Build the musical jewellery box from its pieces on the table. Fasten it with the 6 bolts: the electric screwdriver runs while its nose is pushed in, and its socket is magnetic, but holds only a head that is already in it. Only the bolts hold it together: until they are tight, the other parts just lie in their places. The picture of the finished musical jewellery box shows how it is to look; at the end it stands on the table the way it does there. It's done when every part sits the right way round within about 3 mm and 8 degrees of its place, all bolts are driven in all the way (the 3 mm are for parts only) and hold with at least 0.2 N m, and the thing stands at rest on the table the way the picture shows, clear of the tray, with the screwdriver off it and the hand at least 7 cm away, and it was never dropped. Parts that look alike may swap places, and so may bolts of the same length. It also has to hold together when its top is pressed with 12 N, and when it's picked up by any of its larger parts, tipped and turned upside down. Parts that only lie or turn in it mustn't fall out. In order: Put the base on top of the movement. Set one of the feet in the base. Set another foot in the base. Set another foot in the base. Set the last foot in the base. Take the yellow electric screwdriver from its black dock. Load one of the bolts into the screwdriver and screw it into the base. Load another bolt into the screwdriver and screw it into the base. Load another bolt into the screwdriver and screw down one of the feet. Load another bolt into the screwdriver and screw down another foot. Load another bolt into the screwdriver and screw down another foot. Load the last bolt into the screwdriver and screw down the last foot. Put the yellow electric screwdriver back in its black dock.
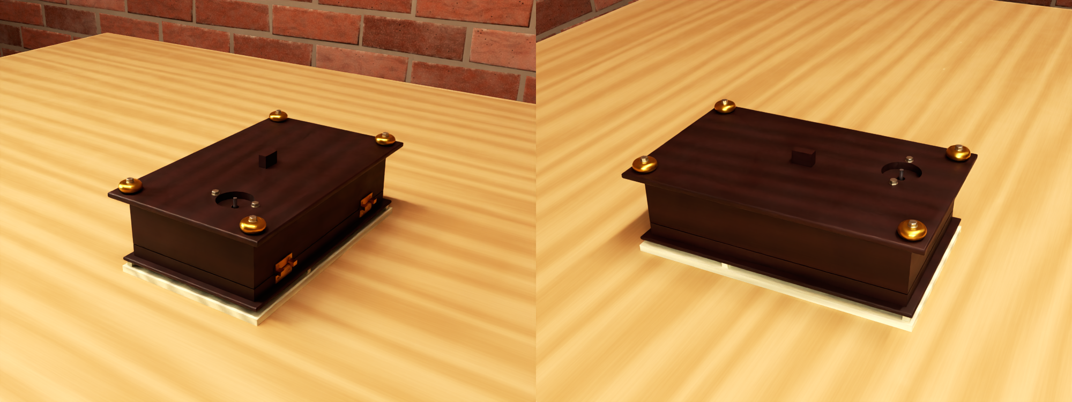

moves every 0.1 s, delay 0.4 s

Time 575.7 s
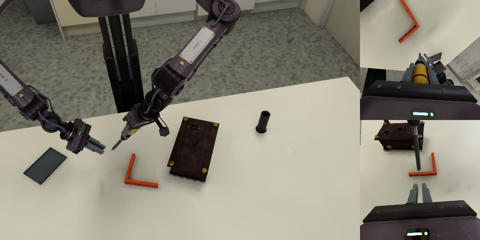C550 R426751416566575493489500401011e340637443 L459717412450587504432464436030e537635467

R498508503502500526500 L543495493498500481500e489466488
R500505503501500517500 L532502495498500486500
L518510498499500492500
R500501502500500503500 L506516501
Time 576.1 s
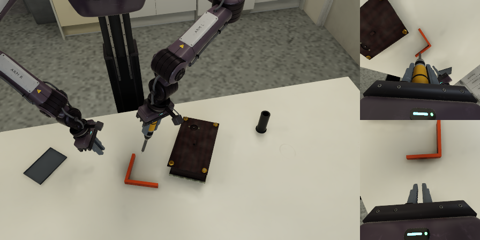C550 R424757418521598499490501401011e361636432 L481710408483599501423488437030e536619462

R499499500 L500513501
L499510501
L500505501
hold
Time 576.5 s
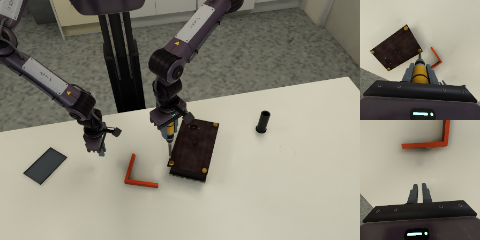C550 R424759419500600500490500401011e372637430 L493713406500600500422500437030e533616460

hold
hold
hold
hold
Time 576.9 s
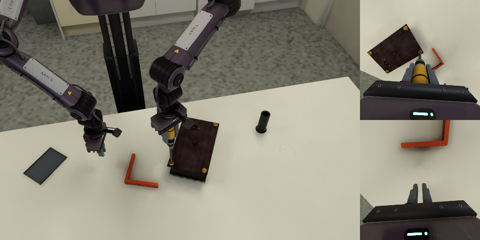C550 R424759418499600500490500401011e372637430 L493717405501600500422500437030e533618460

hold
hold
hold
hold
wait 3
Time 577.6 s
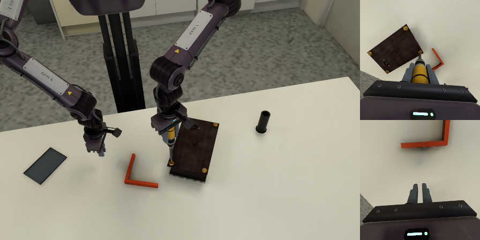C550 R424759418499600500490500401011e372637430 L493717405500600500422500437030e533618460

hold
hold
hold
hold
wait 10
